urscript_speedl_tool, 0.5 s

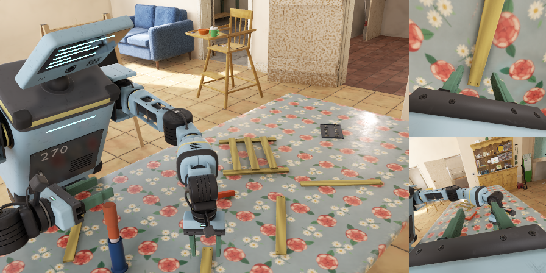R -256 481 770, 71 0 70, 70 0 -71, 58. L -27 773 886, 0 100 0, -100 0 7, 58. Base. Camera 810, -2 43 90, 100 4 0

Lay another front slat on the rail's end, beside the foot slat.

speedl(in_tool([0.000, 0.000, 0.000, 0.00, 0.00, 0.00]), a=5) # right
rq_move(121) # right
speedl(in_tool([0.000, 0.001, 0.040, 0.00, 0.00, 0.00]), a=5) # left
rq_move(121) # left
set_base([0.000, 0.000, 0.000])
